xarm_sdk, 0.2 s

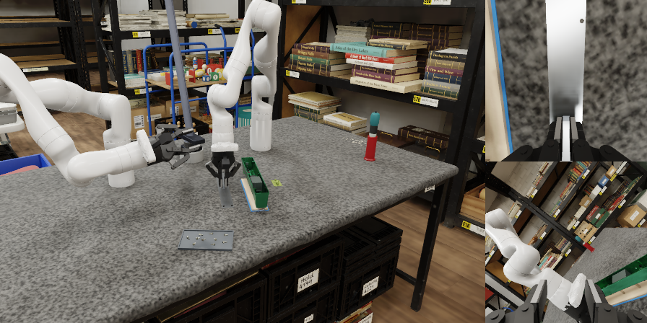R 425 -240 250, 1 100 8, 61 5 -79, 45. L 317 -50 29, 0 0 -100, -47 -88 0, 7. Camera 1412 -773 628, -75 55 -37, 59 81 1
right.set_servo_cartesian([424.9, -239.7, 249.8, -84.5, -37.7, -4.2])
right.set_gripper_position(443)
left.set_servo_cartesian([317.3, -49.9, 29.1, 180.0, 0.2, -27.9])
left.set_gripper_position(69)

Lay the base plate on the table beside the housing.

right.set_servo_cartesian([424.9, -239.6, 249.8, -84.4, -37.7, -4.2])
left.set_servo_cartesian([317.4, -49.9, 27.6, 179.9, 0.7, -27.9])
left.set_gripper_position(55)
